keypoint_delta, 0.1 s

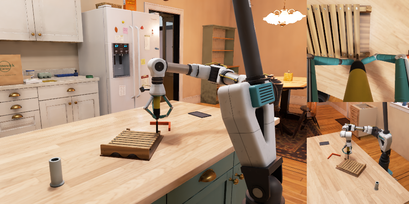R 16 350 1193, -1 100 1, 70 0 71, 19, tips 0 -17 166, 15 7 166, -13 7 165. Base. Camera 446, 0 20 98, 100 1 0

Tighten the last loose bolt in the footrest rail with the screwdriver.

R500503500511500511491500489t500522485i477484481m523485481 B500500500
